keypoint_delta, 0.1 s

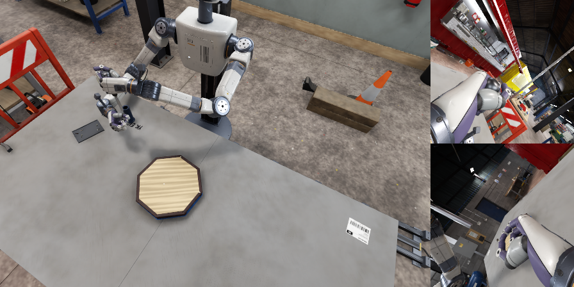R -382 865 667, 97 -19 -16, -17 0 -99, 0, tips 18 39 106, 20 51 108, 7 45 63, -10 43 56, -22 42 51. L -435 596 718, -71 -6 70, 69 15 71, 0, tips 36 -65 102, 20 -35 72, 6 -33 72, -9 -29 68, -21 -28 67. Base. Camera 1048, 4 84 54, 100 -5 0

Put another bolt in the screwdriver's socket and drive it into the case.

R500499500500501501500501501t500504498i501496498m500500500r500500500l501499501 L500499500501501500501501500t497494496i502492482m501489484r498487487l499487479 B500500500
